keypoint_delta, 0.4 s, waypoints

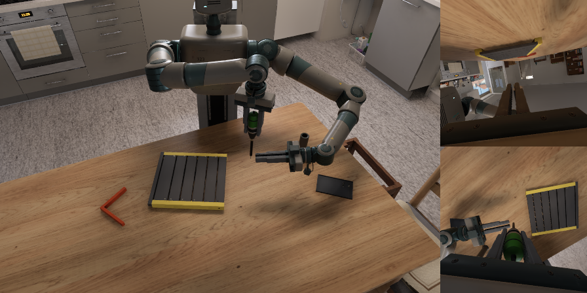R 105 803 880, 0 100 0, -93 0 38, 37. L 136 953 881, -99 11 5, -5 -3 -100, 9. Base. Camera 1114, -1 71 71, 100 2 0

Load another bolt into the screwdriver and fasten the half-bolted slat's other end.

R434534462491500504509500497 L573488488513561517529583519 B500500500
